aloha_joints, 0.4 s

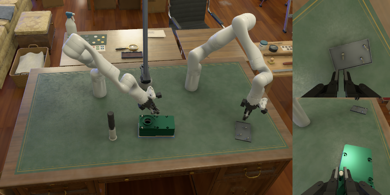R joints -11 44 -57 114 12 22 55, 386 16 141, -7 57 -82, 99 11 0, 11. L joints -35 36 -5 100 3 46 -27, 452 563 97, -1 -2 -100, 82 -57 0, 10. Camera 1457 -208 1349, -70 10 -71, 12 99 2
[-0.606, 0.621, -0.093, 1.745, 0.058, 0.802, -0.470, 0.12, -0.198, 0.771, -0.997, 1.996, 0.208, 0.379, 0.955, 0.12]

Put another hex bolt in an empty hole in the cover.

[-0.597, 0.693, -0.081, 1.723, 0.075, 0.730, -0.457, 0.12, -0.199, 0.772, -0.997, 1.996, 0.209, 0.379, 0.956, 0.00]
